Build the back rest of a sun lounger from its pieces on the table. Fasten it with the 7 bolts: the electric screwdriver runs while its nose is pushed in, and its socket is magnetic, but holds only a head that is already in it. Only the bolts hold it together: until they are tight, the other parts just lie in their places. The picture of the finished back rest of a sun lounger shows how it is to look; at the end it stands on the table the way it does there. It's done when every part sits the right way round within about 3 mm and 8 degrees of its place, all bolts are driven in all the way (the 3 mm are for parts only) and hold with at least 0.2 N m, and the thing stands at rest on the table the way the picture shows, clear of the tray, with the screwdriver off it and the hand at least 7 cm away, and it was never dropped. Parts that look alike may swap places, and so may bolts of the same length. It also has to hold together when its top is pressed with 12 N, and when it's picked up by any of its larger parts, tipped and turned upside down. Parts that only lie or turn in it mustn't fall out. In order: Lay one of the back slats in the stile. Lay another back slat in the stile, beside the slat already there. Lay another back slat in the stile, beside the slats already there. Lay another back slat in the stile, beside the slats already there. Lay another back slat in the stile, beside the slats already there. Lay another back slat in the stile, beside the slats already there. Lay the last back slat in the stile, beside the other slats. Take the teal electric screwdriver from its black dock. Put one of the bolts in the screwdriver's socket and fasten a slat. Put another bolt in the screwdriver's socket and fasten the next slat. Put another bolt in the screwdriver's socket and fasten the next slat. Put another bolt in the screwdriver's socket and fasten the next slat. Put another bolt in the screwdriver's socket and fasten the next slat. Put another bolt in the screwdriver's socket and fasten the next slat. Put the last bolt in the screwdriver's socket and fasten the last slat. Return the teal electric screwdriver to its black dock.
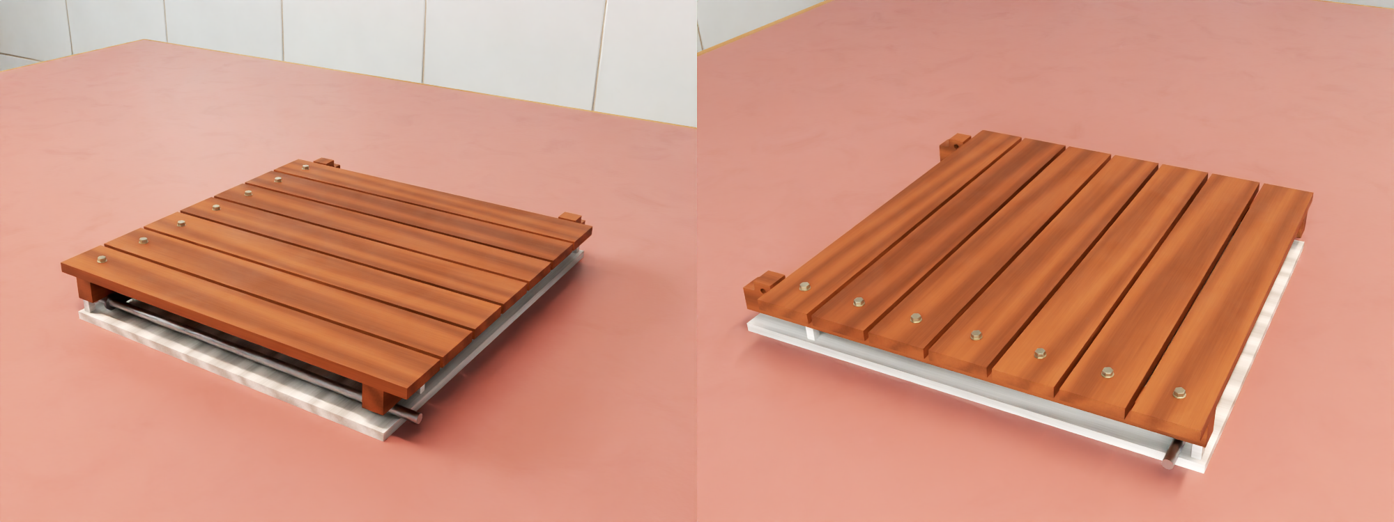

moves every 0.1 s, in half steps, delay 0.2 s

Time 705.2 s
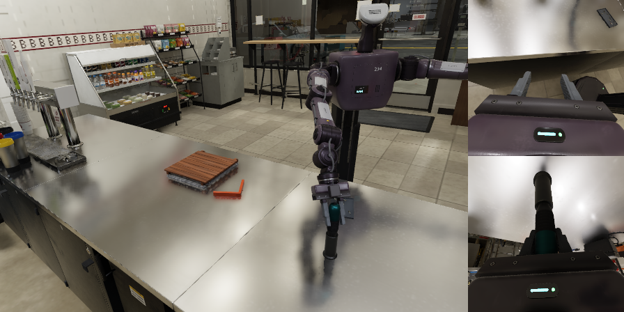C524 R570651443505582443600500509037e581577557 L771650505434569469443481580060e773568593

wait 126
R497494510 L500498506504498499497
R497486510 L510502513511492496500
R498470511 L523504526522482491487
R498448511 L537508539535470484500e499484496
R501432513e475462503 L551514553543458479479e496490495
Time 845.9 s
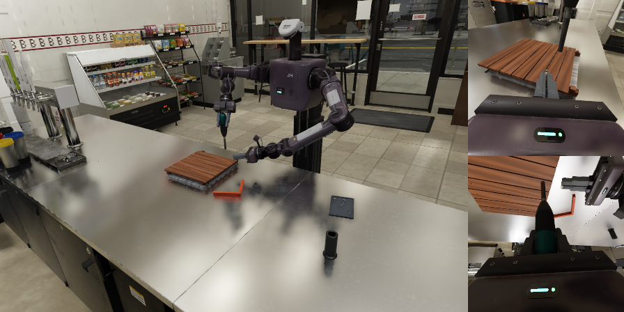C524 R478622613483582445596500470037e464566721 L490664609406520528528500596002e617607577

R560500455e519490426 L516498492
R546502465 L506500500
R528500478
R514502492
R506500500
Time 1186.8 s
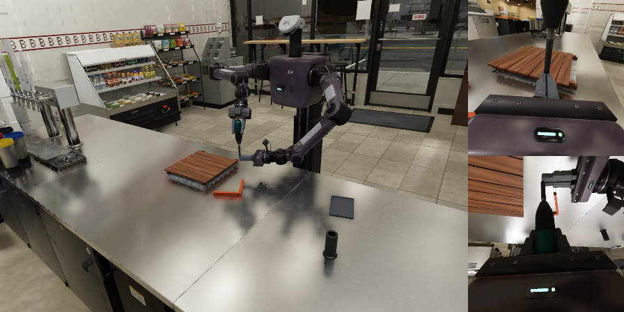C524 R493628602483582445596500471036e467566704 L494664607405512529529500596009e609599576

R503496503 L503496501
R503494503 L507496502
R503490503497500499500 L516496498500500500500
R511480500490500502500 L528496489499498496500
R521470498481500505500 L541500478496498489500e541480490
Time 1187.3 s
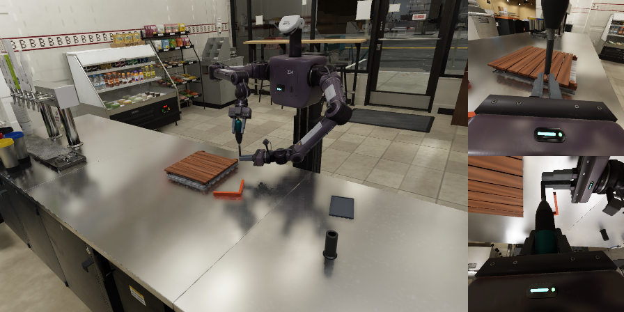C524 R494627602484581444596499471036e467566704 L495663606405512529529500596009e611598575

R535460497466500507500e493506522 L550500463495498481500
R547454495456498508500 L558496450492496473500e572456493
R555450494448496509500 L562496438489492466500
R554452496443498509500e489546539 L564500432487492462500
R529466502456500508500 L559502436486492463500
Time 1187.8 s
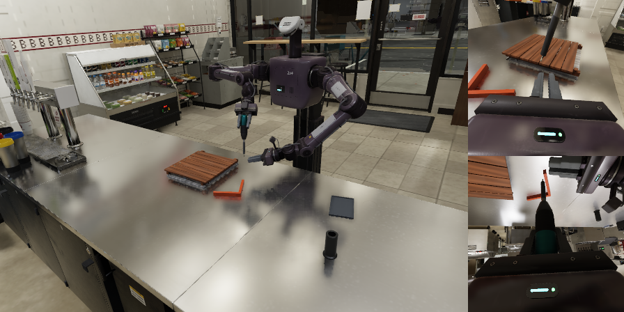C524 R504616600479556420596497473036e465568710 L509663594409533523525501597009e628587573

R505474502467500509500 L552498439486492465500
R479480502476502509500 L555498438486492465500
R450488504487504510500e496494534 L565498430485490461500
R426496503495504508500 L570498426484488459500
R410504505499506509500e497494542 L570496426483488457500
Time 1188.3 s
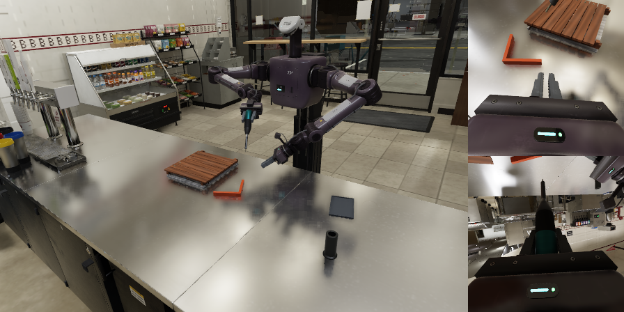C524 R503610600474529408596498472036e463571720 L526663575425565509518507598009e642576575

R401504504501508508500 L569494424482488458500
R401506504503508507500 L570494421482488458500
R403508503505506509500e499492526 L573494422482486460500
R403506503505506509500 L573492422480486460500e479480491
R403506505503508507500 L567492429481488462500
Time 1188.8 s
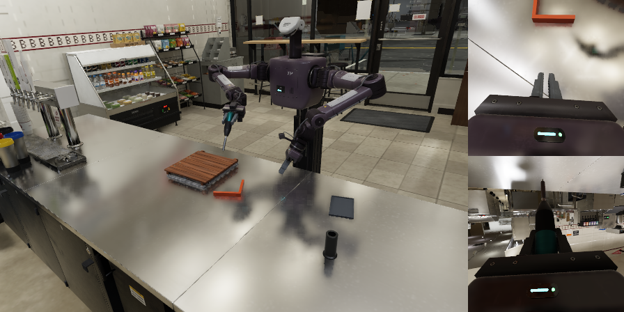C524 R476613600466529411594506467036e463570730 L546662553455588488511518598009e645569576

R402506506503508507500e500498511 L559494441483490468500
R401500504504506509500 L540490454486492475500e475490490
R402504506504506509500 L529494469489494483500
R403506505504508509500 L518498485495496491500
R403502505503508507500
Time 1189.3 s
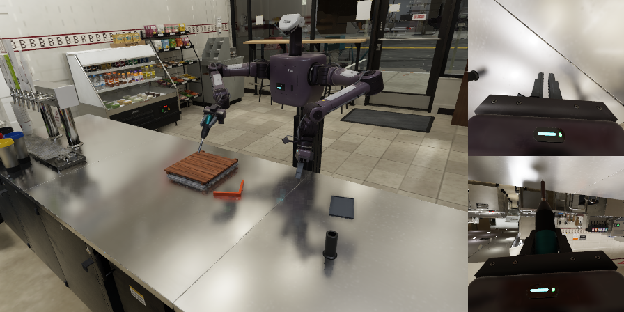C524 R448615601458530414591515461036e463569734 L560660538481594473509529595009e641567575

R406508506508506503500e500494483
R406516506514504499500
R410524505522500491500
R414536505529498480500
R419540508533496474500
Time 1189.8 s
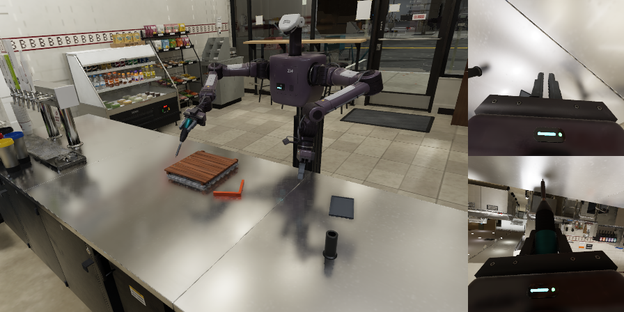C524 R422620602456540420590520460036e463568730 L560660537482594472508530595009e640567574

R431544510537496473500
R440540510535496474500e518486397
R454530509527496477500 Le490498497
R461520509523498482500
R466522511519500484500e541524385
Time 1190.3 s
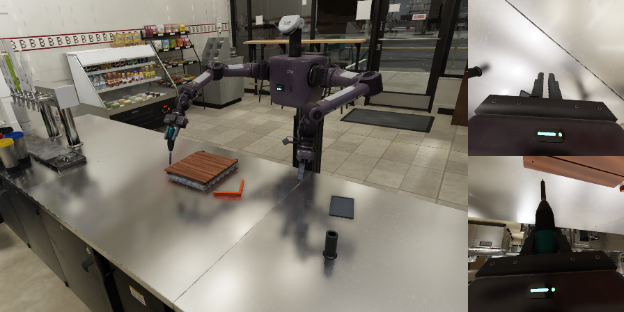C524 R403633603474572436595506469036e466565708 L560661537482594472508530595009e641568575

R469526514516500485500e554552385
R481504505510498494500
R497488499
hold
hold
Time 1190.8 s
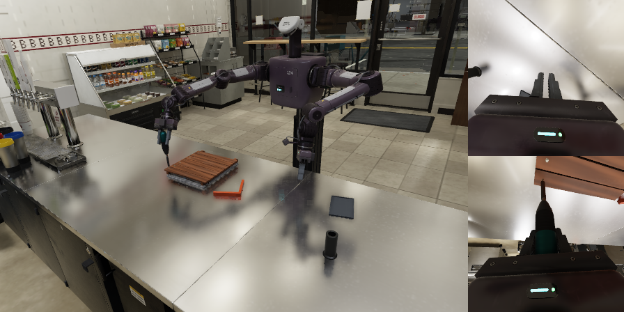C524 R396637603483582446596500471036e476573685 L560660537482594472508530595009e641567575

hold
hold
hold
hold
hold
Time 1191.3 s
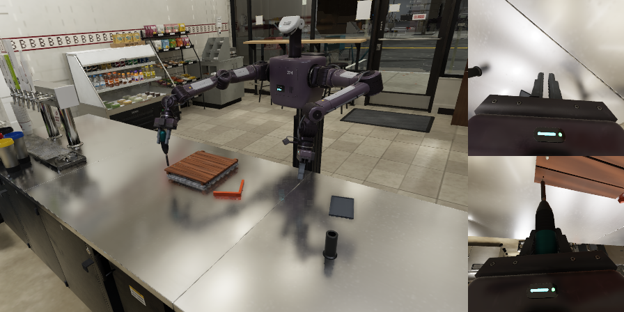C524 R396637603483582446596501471036e476573685 L560660537482594472508530595009e641567575

hold
hold
hold
hold
hold
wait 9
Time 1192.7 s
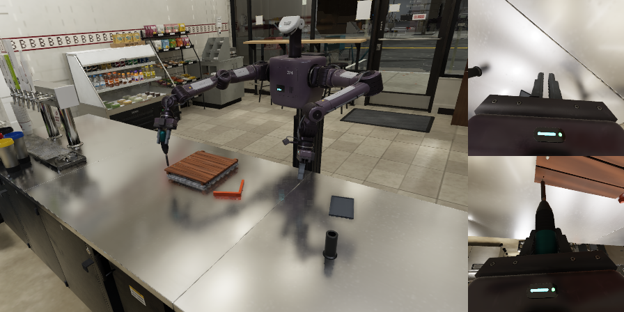C524 R396636603483582446596501471036e476573685 L560660537482594472508530595009e641567575

hold
hold
hold
hold
hold
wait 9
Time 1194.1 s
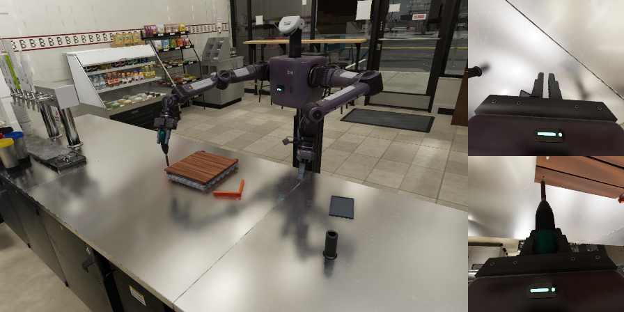C524 R396636603483582446596501471036e476573685 L560660537482594472508530595009e641567575

hold
hold
hold
hold
hold
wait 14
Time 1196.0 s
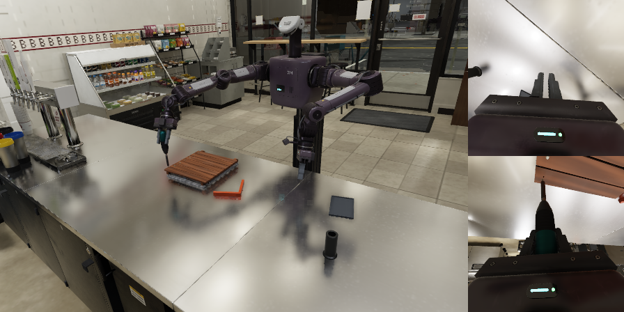C524 R396636603483582446596501471036e476573685 L560660537482594472508530595009e641567575

hold
hold
hold
hold
hold
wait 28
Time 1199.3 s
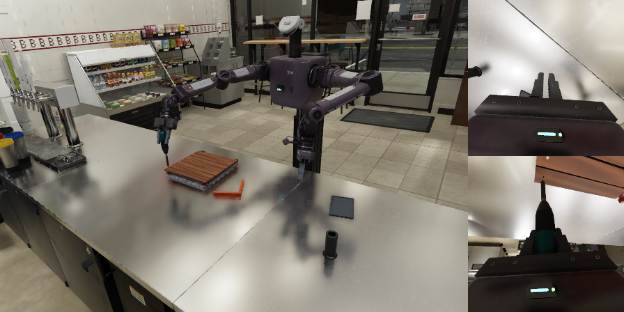C524 R396636603483582446596501471036e476573685 L560660537482594472508530595009e641567575

hold
hold
hold
hold
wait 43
R509500512
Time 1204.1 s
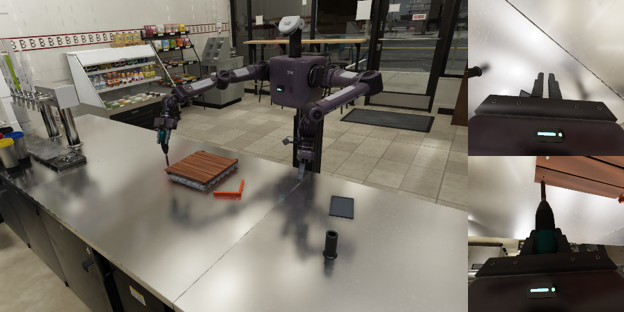C524 R396636603483582446596501471036e476573685 L560660537482594472508530595009e641567575

R511502513
R511502513
R510502509
hold
R507500506
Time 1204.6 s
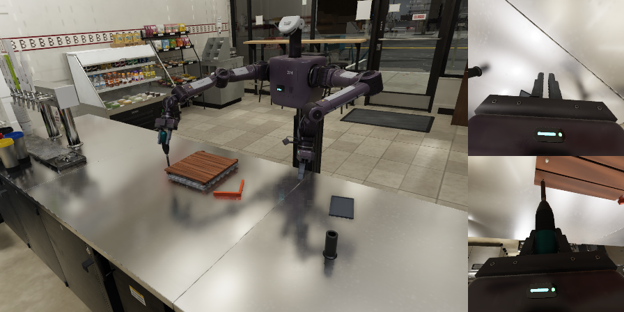C524 R397638604483582446596501471036e474571688 L560660537482594472508530595009e641567575

hold
R506498504
hold
R505498502
hold
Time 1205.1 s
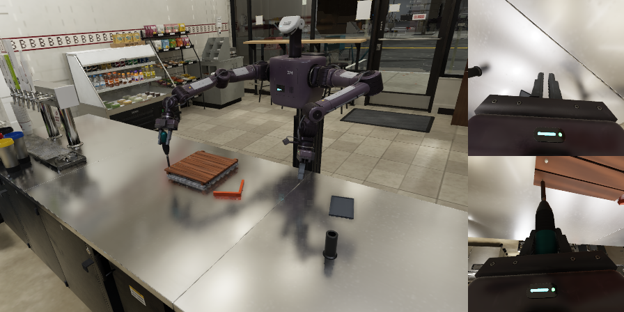C524 R397638604483582446596501471036e475572687 L560660537482594472508530595009e641567575

R504496505
R504494505
R506494504e507512491
R506494504e504510494
Re504508494 Le488494496
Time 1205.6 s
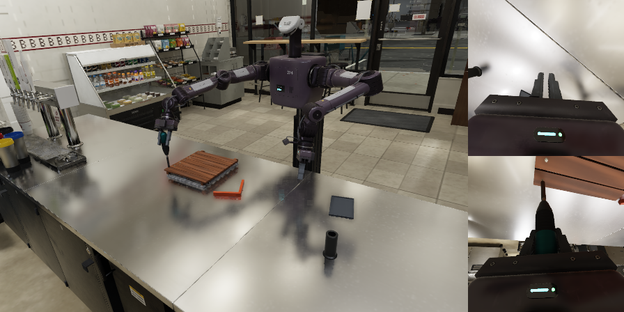C524 R396638603483582446596501471036e476574685 L560660537482594472508530595009e641567575

R505496507e501504497
R505498509
R506498510
R508498510
hold
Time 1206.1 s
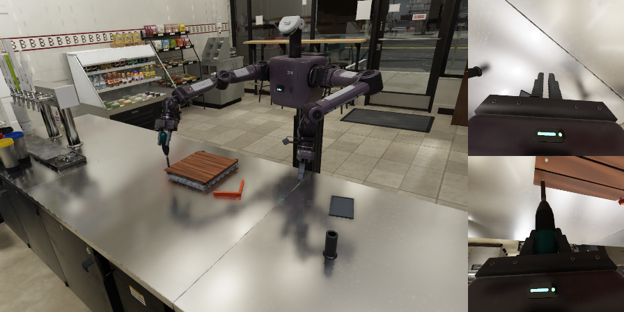C524 R396639603483582446596501471036e475573686 L560660537482594472508530595009e640567575

hold
hold
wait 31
R505496509 L495498508
R505498509 L485500517501500502500
R505502509 L469502531501498504500
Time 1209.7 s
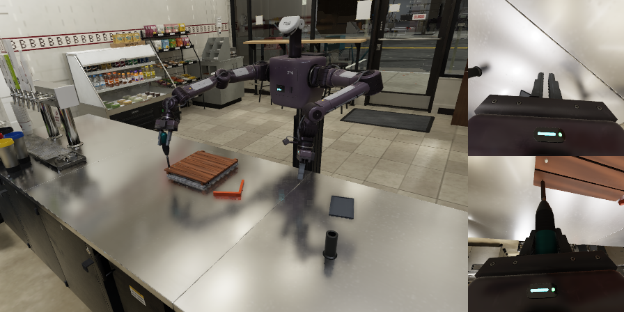C524 R397639604483582446596501471036e475572687 L560660537482594472508530595009e640567574

R507504506 L455504543502498506500
R505506507 L442504555504498509500
R505506507 L431504565504496511503
R507508506 L425504568504496511503
R507510506500500500500 L425506568506498510503
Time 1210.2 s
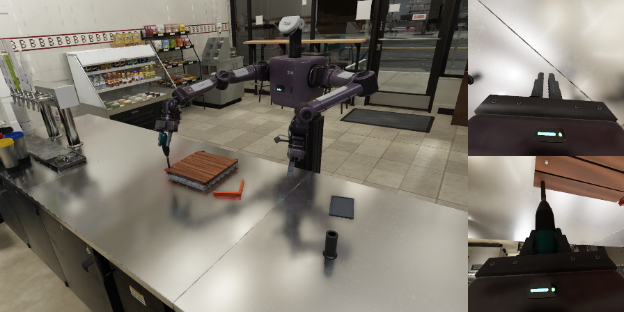C524 R397640604483582446596500471036e475574686 L546662550476594474504528596009e632567572

L425506568506498510503
R507508506 L425504568506496510503e433504494
R507508506 L423504568506496510496
L423504568504498511500
R505508507 L425504568504498511500
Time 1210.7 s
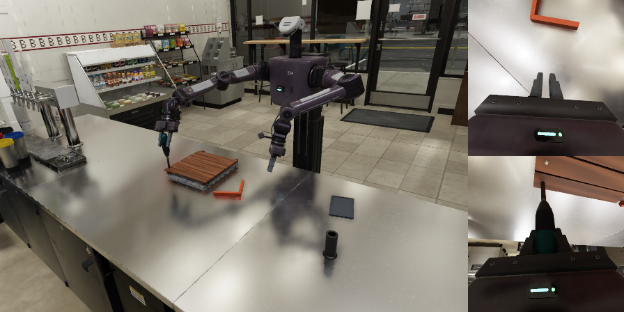C524 R397641604483582446596501471036e475575686 L525664568468592479498522598012e615569570

L427506567506498510500
L425504566506496510500
R508510505 L425504568506496510500e429514515
Re505508496 L425506568506498510500
L425506568506498510500e431520522
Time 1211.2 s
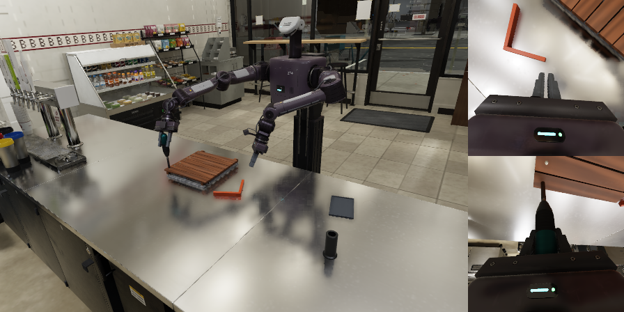C524 R396641604483582445596500471036e476575686 L504665587459590483493516598006e596573572

Re505516496 L429508566506496510500
R507508506e505514496 L425502566507496512494e434520530
L427508567506498510500
L425502566506498510500
R507510506 L428504569506498510500
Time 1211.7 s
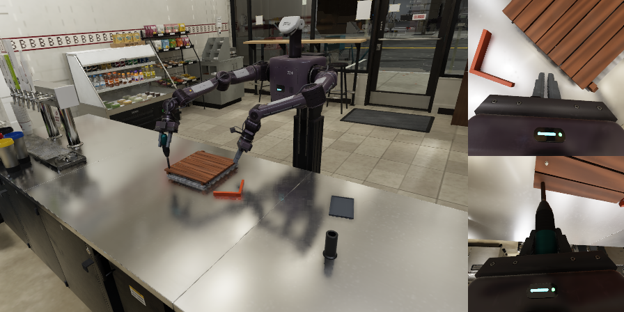C524 R396641604483582445596500471036e476575686 L483667606451586487489509599006e578579580

L428504569506498510500
R508510503 L434508562506498510500
L441510553505498509500
L455512539505498507500
R508510505 L470512527502498506500
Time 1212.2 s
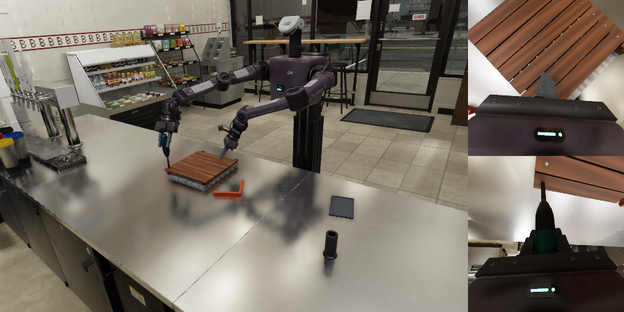C524 R396641604484582445596500471036e476576685 L464670624444582491487502599000e564586592

L486514514
L495514504501500502500
L502512499
L504508499
L504504499
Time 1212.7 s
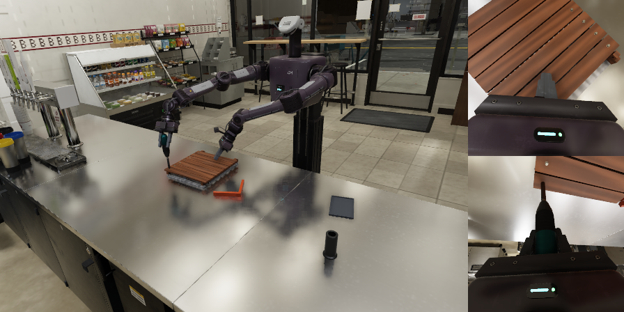C524 R396642604483582445596500471036e476576686 L459674628442581492486500599000e561589596

L504504499
hold
hold
hold
hold
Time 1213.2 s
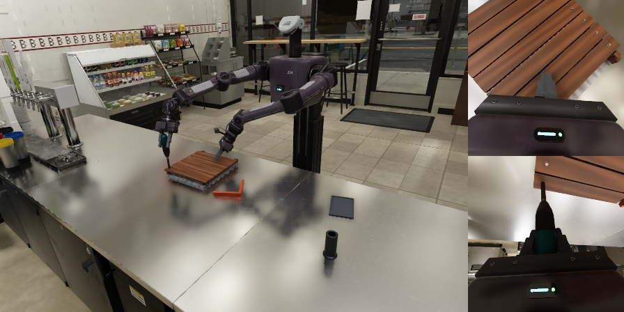C524 R396642604483582445596500471036e476576686 L459674628442581492486500599000e561589596

hold
hold
hold
hold
hold
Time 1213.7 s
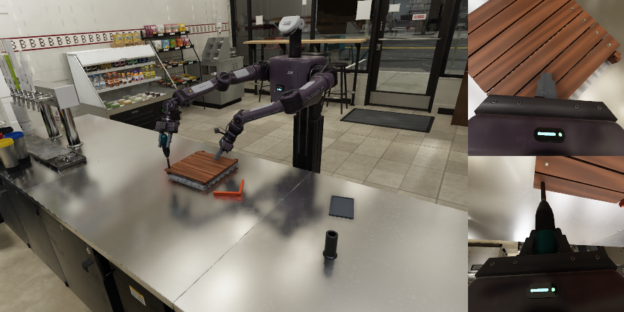C524 R396642604483582445596500471036e476576686 L459674628442581492486500599000e561589596

hold
hold
hold
hold
hold
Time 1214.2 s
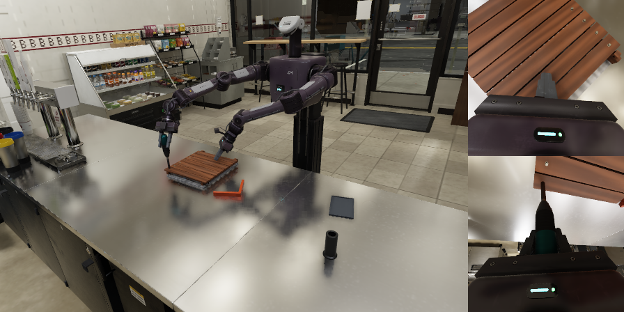C524 R396642604483582445596500471036e476576686 L459674628442581492486500599000e561589596

hold
hold
hold
hold
hold
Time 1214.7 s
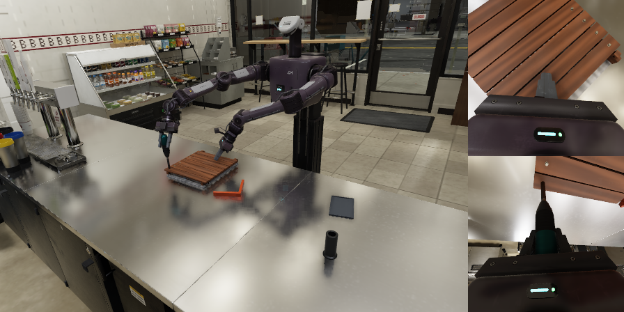C524 R396642604483582445596500471036e476576686 L459674628442581492486500599000e561589596

hold
hold
hold
hold
hold
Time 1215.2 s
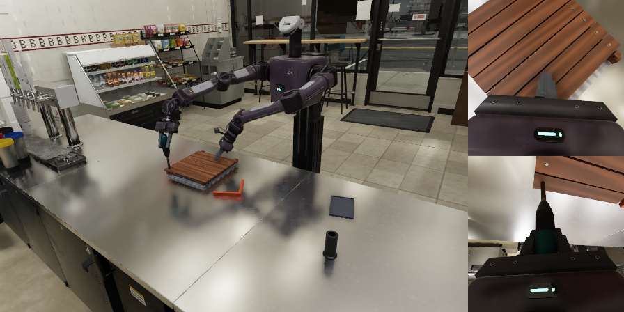C524 R396642604483582445596500471036e476576686 L459674628442581492486500599000e561589596

hold
hold
hold
hold
hold
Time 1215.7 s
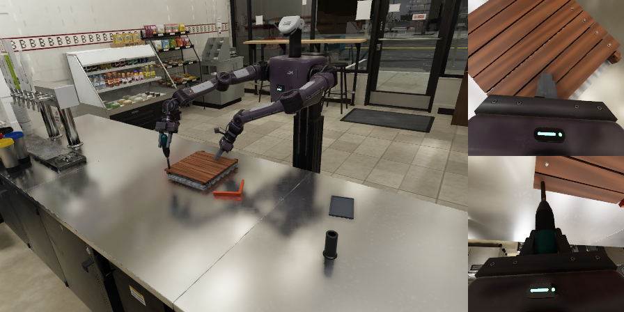C524 R396642604483582445596500471036e476576686 L459674628442581492486500599000e561589596

hold
hold
hold
hold
hold
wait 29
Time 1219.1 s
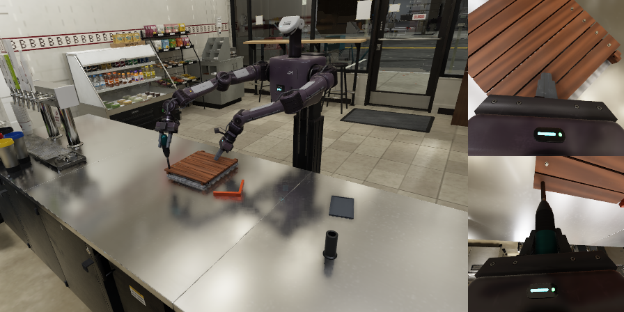C524 R396642604483582445596500471036e476576686 L459674628442581492486500599000e561589596

hold
hold
hold
hold
hold
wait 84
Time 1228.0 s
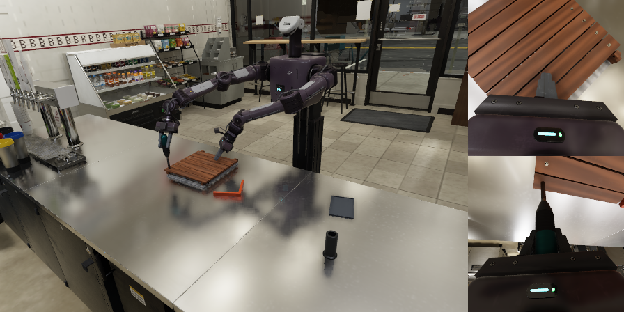C524 R396642604483582445596500471036e476576686 L459674628442581492486500599000e561589596

hold
hold
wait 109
R507504506
R507498506
R507490506e499496503
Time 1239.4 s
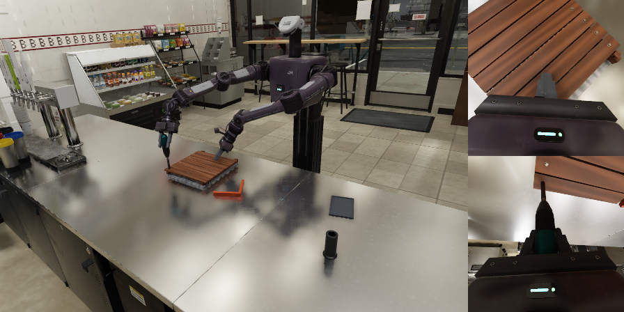C524 R396642604483582445596500471036e476576686 L459674628442581492486500599000e561589596

R508482505
R507464506500500500500
R505444509
R505440513 L504504499
R502436516e495466510
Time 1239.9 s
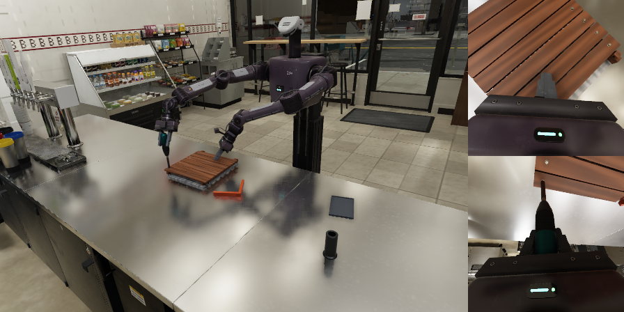C524 R396637604483582445596500471036e474570688 L459674627442581492486500599000e561589596

R493442533500502500500 L504500499
R483450550500506500500 L504492499500500500514
R473462568500506500500 L504476499500500500511
R466470579500506500500 L504460499500500500537
R462476585500506500500 L512452493499500498500
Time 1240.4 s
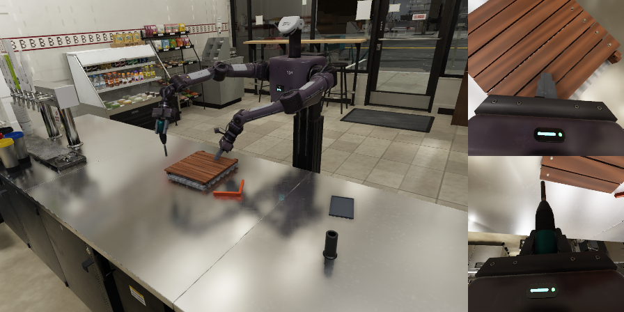C524 R392623612482582446595500469036e470560698 L459673627442581492486500599000e561588595

R464480585500506500500 L522450485499500498540
R471480574500506500500 L536456471499498496540
R478482560502506499500e496500512 L552468456498498494538e531470469
R484486543 L566482442497500493500
R494490528500502500500 L576494436496500491500
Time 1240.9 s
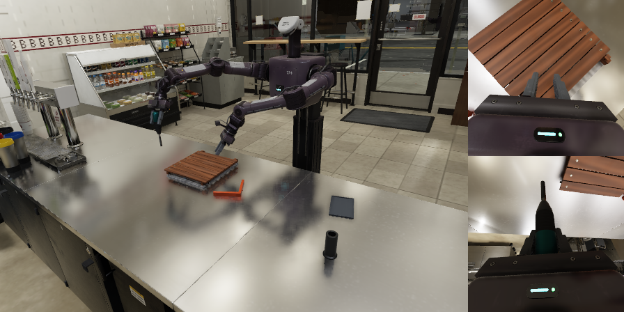C524 R381618634480582447593499463036e467557708 L465661623444582491485501599044e567581588

R501494514 L580502435496498491500
L577502434496498489500
L577500434496498489500
L577498434496498491500
L580498435496498491500
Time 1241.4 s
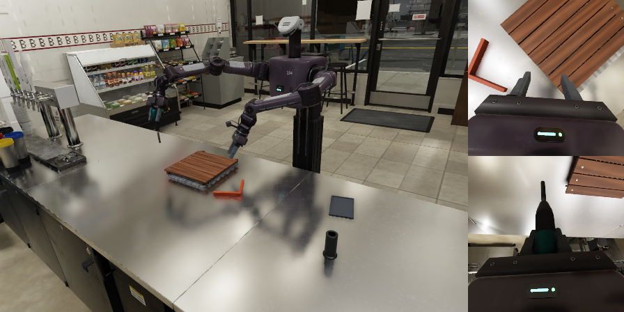C524 R378616639479582447592499462036e467557710 L485660604451586487484506599060e584576577

L580498435495498491500
L580500435495498491500e560484483
Re500506489 L580500435496498489500
L580500435496498489500
L579500433496498491500
